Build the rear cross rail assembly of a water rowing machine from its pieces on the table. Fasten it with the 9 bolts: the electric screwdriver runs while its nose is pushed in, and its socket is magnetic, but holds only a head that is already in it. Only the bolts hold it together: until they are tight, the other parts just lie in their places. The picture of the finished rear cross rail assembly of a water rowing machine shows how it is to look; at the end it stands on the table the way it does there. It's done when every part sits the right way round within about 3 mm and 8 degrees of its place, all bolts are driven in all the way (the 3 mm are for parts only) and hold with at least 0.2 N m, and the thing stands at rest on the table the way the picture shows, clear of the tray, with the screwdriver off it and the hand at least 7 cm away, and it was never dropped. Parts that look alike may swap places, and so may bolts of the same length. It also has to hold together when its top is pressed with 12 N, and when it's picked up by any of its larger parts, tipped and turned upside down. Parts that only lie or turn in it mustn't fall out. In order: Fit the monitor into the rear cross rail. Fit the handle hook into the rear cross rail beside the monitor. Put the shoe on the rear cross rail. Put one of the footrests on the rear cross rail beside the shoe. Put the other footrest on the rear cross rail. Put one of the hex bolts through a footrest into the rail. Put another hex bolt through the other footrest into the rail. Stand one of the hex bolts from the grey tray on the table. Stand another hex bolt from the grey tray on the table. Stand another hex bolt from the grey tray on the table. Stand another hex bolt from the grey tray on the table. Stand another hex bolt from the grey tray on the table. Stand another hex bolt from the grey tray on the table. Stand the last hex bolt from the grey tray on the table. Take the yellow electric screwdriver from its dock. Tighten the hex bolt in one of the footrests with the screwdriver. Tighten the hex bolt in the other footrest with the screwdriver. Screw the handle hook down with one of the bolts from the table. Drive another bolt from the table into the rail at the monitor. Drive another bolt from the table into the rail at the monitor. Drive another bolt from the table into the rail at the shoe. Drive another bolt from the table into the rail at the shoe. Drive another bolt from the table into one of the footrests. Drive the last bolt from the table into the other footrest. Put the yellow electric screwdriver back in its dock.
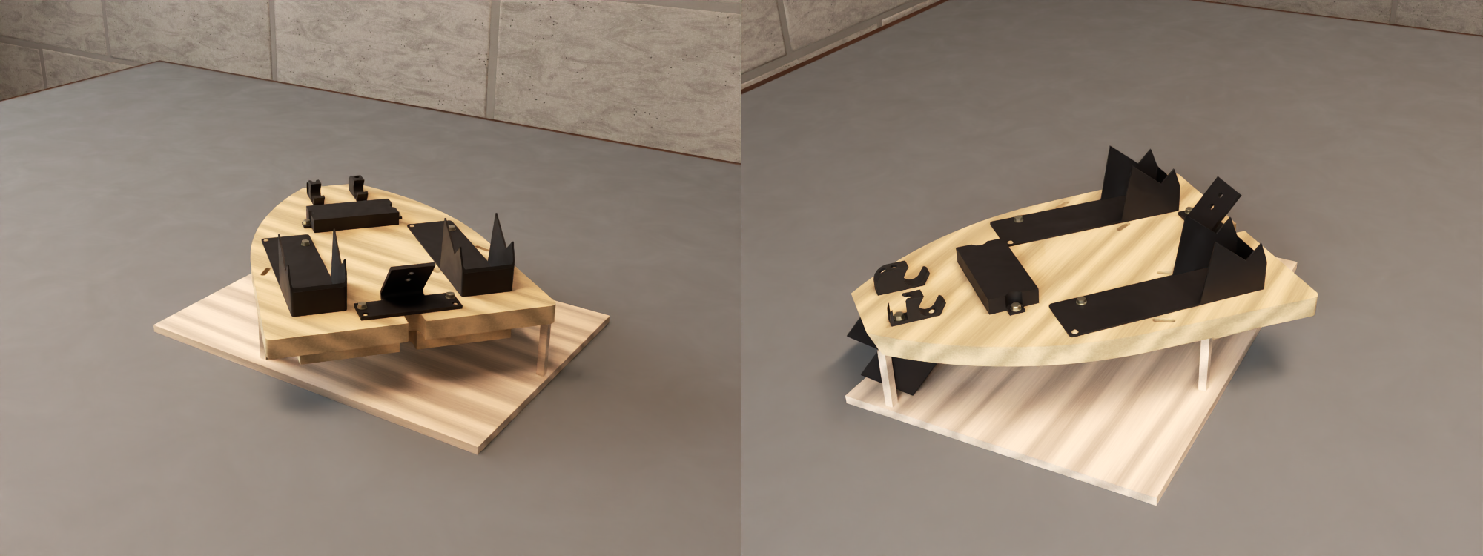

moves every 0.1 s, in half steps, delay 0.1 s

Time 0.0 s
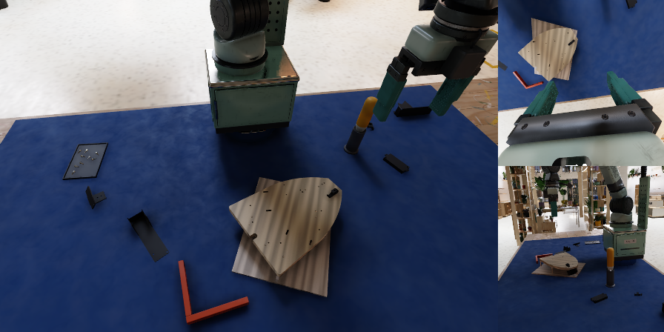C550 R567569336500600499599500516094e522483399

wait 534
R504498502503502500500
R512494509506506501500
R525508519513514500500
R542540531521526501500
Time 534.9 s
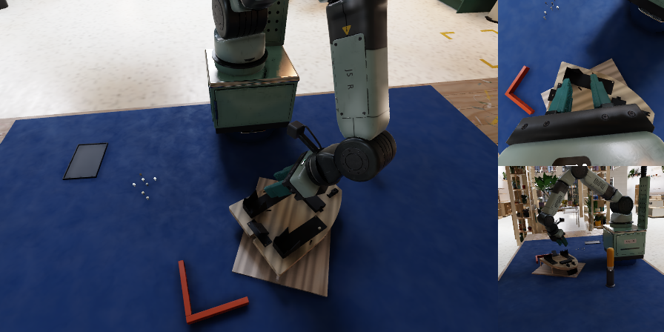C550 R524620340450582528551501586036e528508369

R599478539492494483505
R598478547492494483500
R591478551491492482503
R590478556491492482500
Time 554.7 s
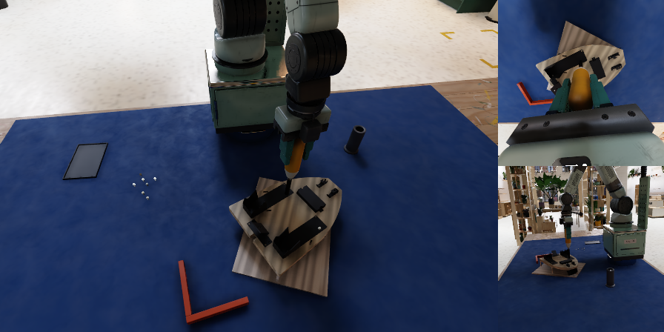C550 R527608347500600499594500534035e510483392

R500506500
hold
R500506500
hold
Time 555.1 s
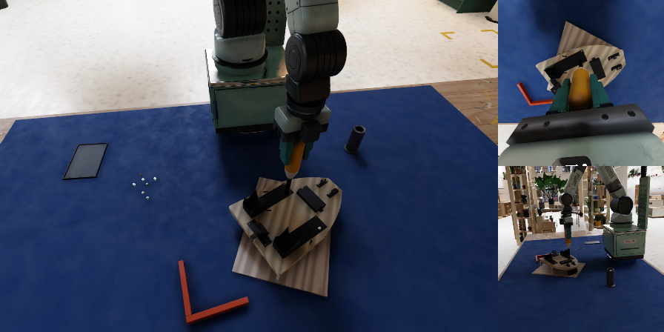C550 R527609347500600499594500534035e510483392

hold
hold
R500506500
hold
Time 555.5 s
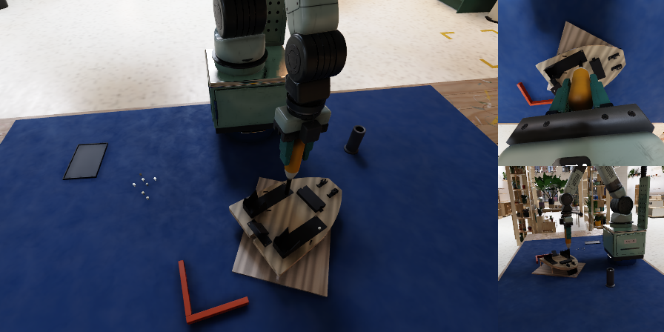C550 R527609347500600499594500534035e510483392

hold
hold
R500506500
hold
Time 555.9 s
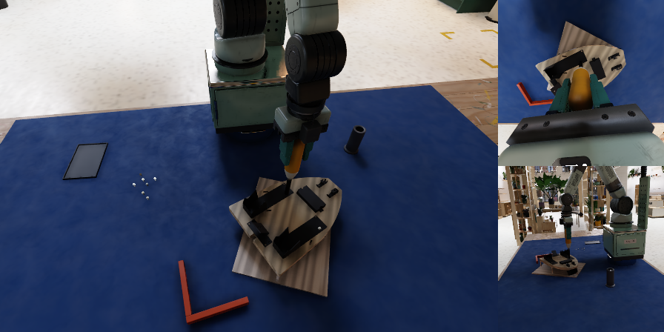C550 R527609347500600499594500534035e510483392

hold
R500506500
hold
hold
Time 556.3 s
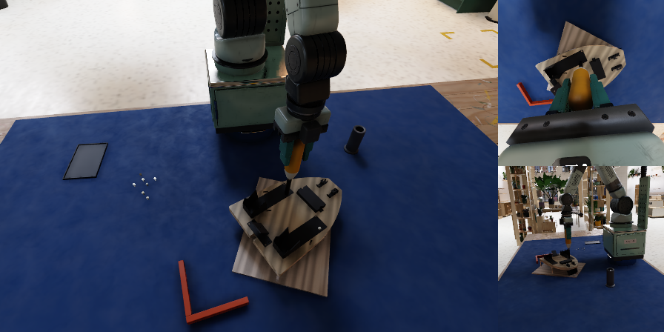C550 R527609347500600499594500534035e510484392

R500506500
hold
hold
R500506500
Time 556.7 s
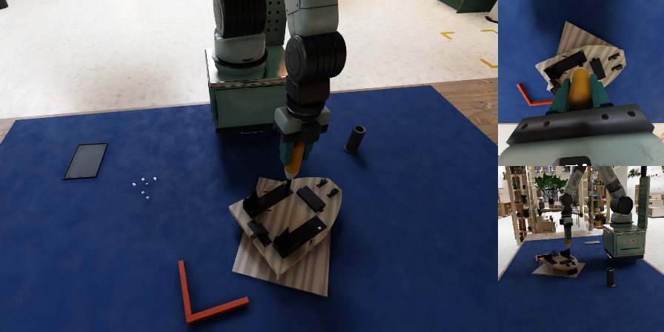C550 R527609347500600499594500534035e510484392

hold
hold
R500506500
hold
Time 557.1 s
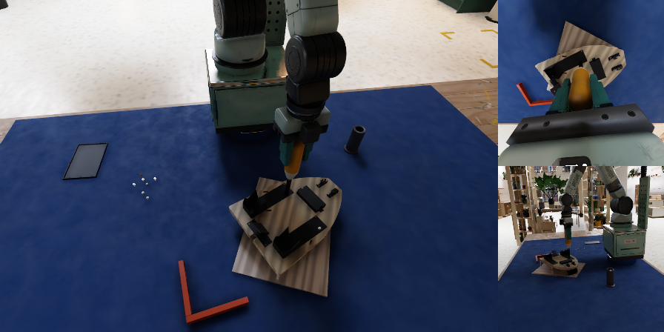C550 R527609347500600499594500534035e510484392

hold
R500506500
hold
hold
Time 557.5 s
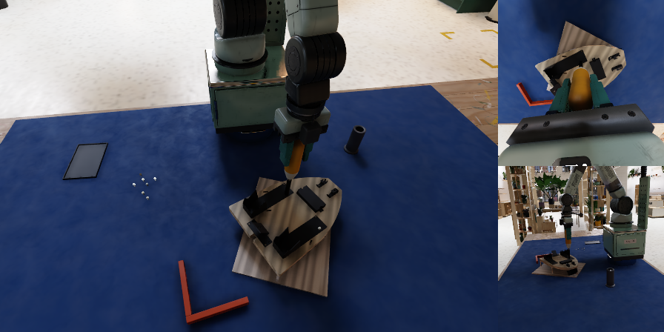C550 R527609347500600499594500534035e510484392

R500506500
hold
R500508500
hold
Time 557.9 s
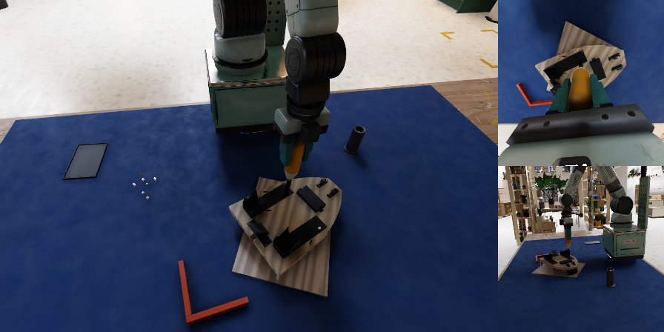C550 R527610347500600499594500534035e510484391

R500506500
hold
hold
hold
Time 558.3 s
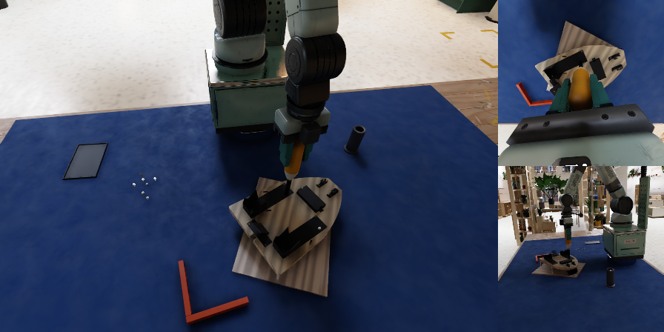C550 R527610347500600499594500535035e510484391

hold
hold
hold
hold
hold
hold
R500508500
hold
R500506500
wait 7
R500504500
R500500500499496498500
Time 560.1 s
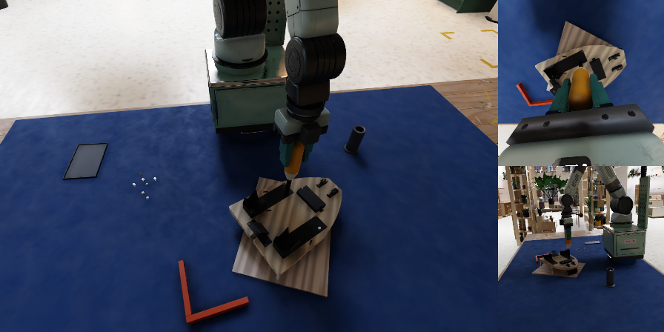C550 R527610347500600499594500534035e510484391

R500496500499492498500
R500494500
R500492500
R500488500
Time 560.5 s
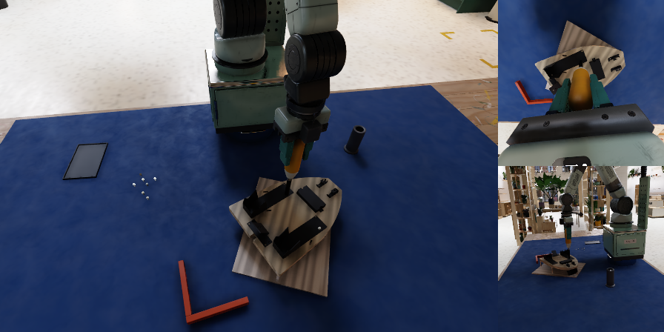C550 R527608347501600499593500537035e510483392

R500482500
R499480498
R500478500
R500474500
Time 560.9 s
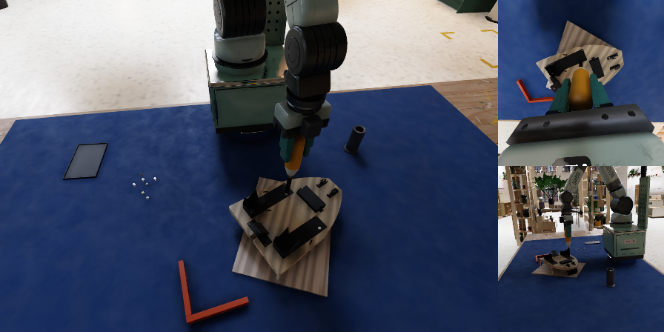C550 R526605347501600499593499537035e508482395

R502472499
R502476499
R500482500
hold
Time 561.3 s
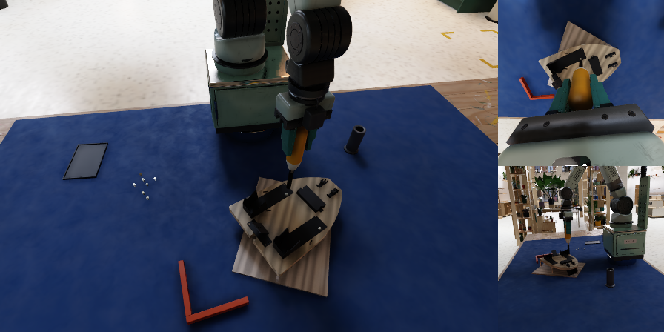C550 R527600347501600499593500537035e507480398

hold
R500498500
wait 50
R500496500
R503486495
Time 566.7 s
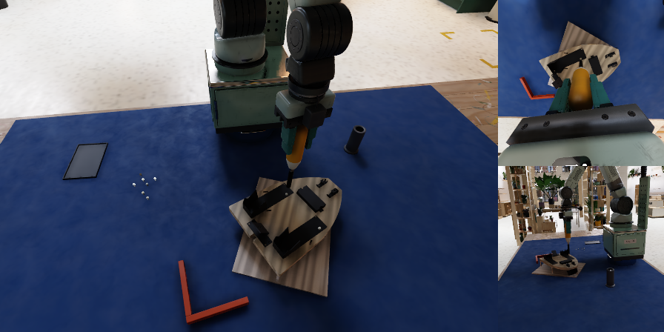C550 R527600347501600499593500537035e507480399

R509476485
R523480464
R537488443500498500500
R542500434
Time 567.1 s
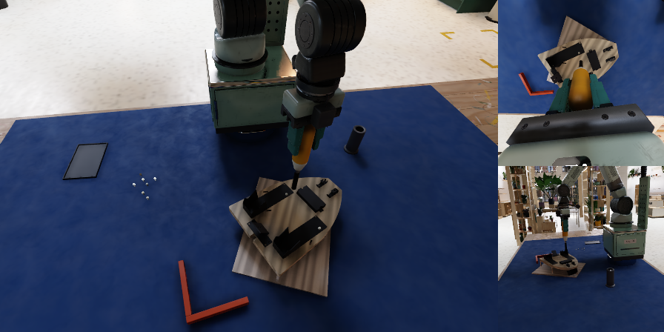C550 R532596338501600499593500538035e509481396

R546506428500496500500
R547512430
R548514434
R537518450498498501500
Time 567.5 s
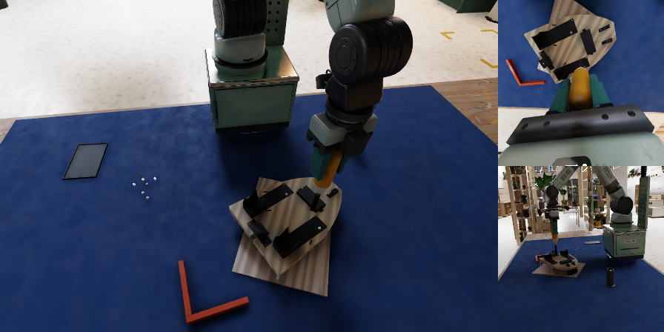C550 R542599324501600499592500539035e515489384

R525520467
R512514483
hold
hold
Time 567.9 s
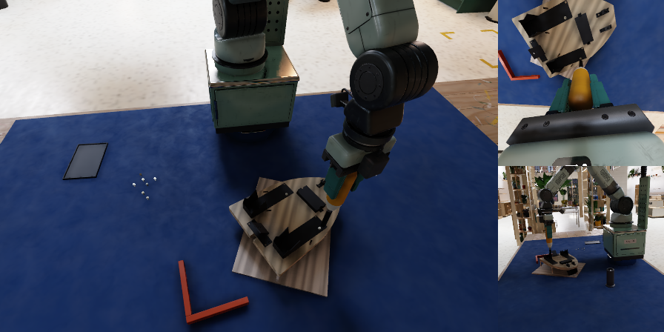C550 R544602321500600499592500540035e517493380

hold
R500498500
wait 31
R501500502
R498508507
R497516510
R498518507
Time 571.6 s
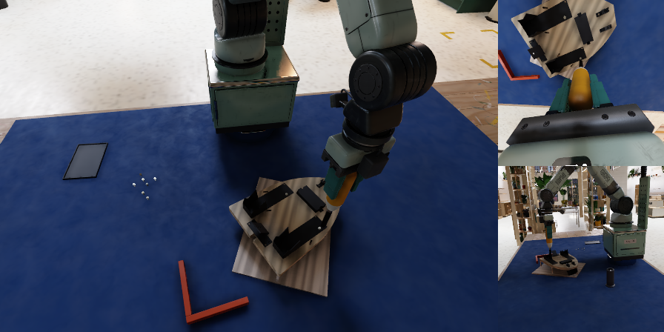C550 R544604322500600499592500540035e518493380

R498516501
R498512501
R500506500
hold
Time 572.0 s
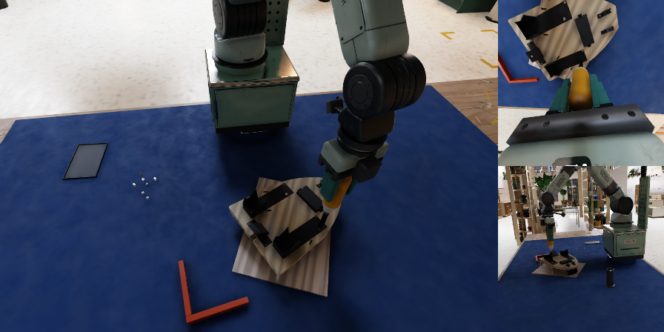C550 R544607322500600499592500540035e518494379

hold
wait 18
R500500497503500500500
R499500493
R499500496503500500500
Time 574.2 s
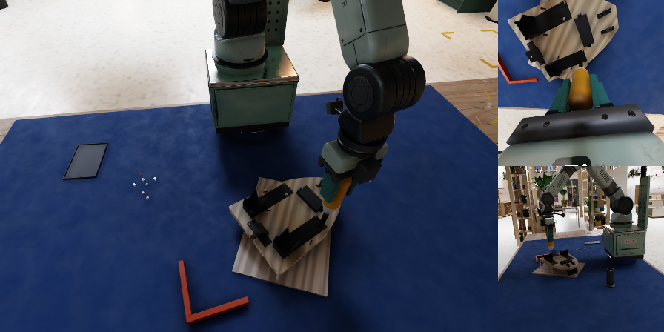C550 R544607321500600500592500540035e518495378

hold
R500498500
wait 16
R501498502
R502496503498500501500
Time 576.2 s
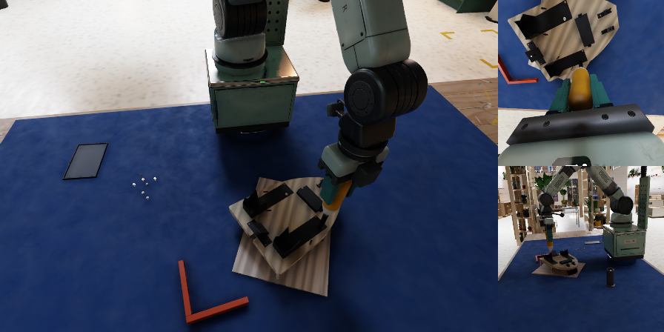C550 R544607322500600501592500540035e518495377

hold
hold
hold
hold
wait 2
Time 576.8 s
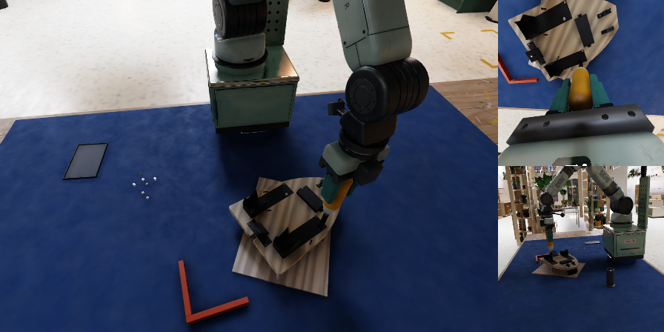C550 R544607322499600500592501540035e519495378

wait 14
R500500500
R500504500
R500504500
R500504500
hold
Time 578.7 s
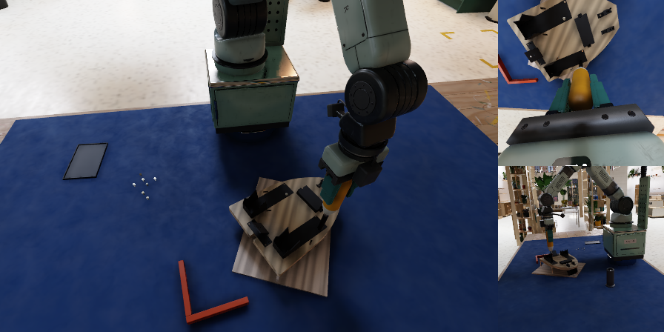C550 R544608322499600500592500540035e519495378

R500502500
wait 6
R500506500
hold
R500506500
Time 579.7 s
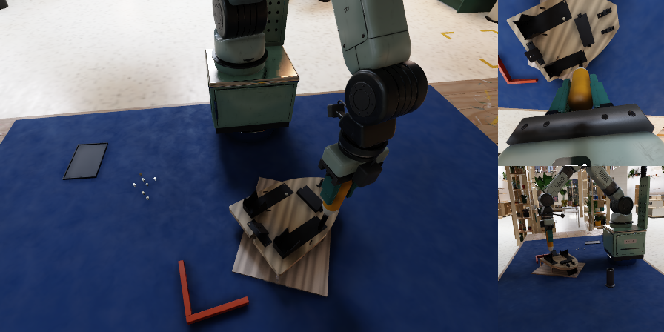C550 R544608322499600500592501540035e519496377

hold
R500506500
R498508501
hold
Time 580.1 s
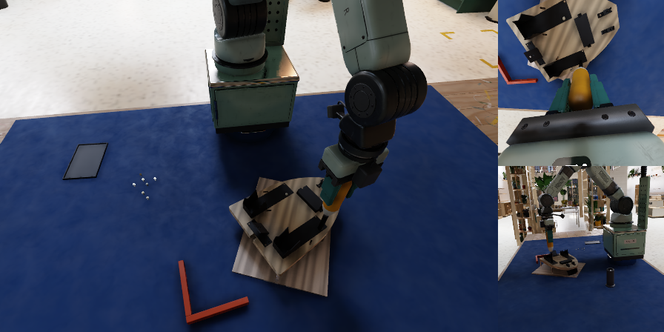C550 R544608322499600500592501540035e519496377

hold
R500506500
hold
R500508500
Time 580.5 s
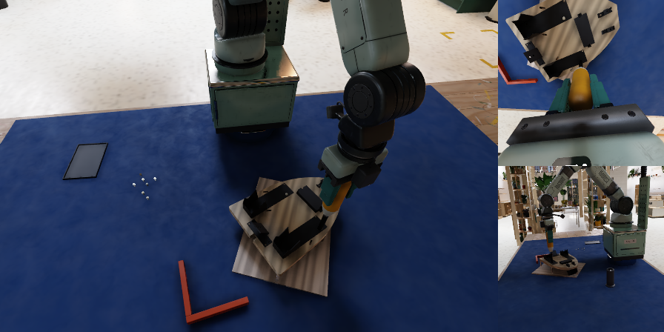C550 R544609322499600500592500540035e519496377

hold
hold
hold
R500508500
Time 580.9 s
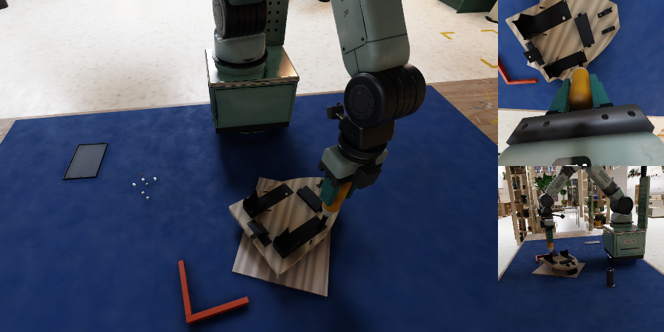C550 R544609322499600500592500540035e519496377

hold
hold
R498508501
hold
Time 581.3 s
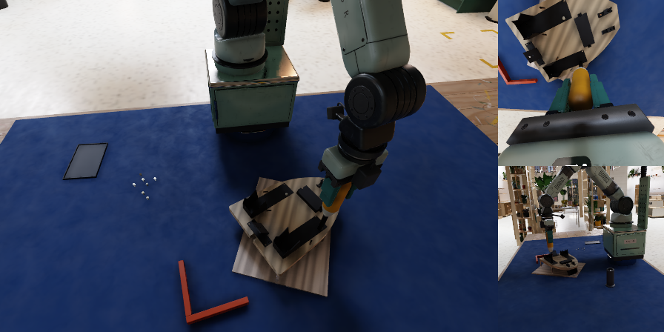C550 R544609322499600500592500540035e519496377

hold
R500508500
hold
hold
